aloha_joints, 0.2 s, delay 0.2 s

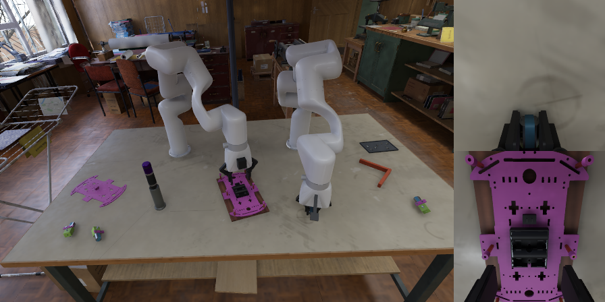R joints 46 15 -4 121 2 45 -156, 426 1 100, 0 0 -100, -28 96 0, 66. L joints 24 27 -17 117 9 44 -14, 549 265 29, -11 3 -99, -27 -96 0, 19. Camera 1165 10 724, -83 -6 -55, -2 100 -8
[0.415, 0.473, -0.290, 2.034, 0.165, 0.772, -0.252, 0.21, 0.806, 0.253, -0.074, 2.118, 0.032, 0.780, -2.714, 0.74]

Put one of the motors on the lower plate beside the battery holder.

[0.420, 0.439, -0.297, 2.026, 0.150, 0.812, -0.243, 0.00, 0.787, 0.186, -0.066, 2.164, 0.094, 0.765, -2.717, 0.40]
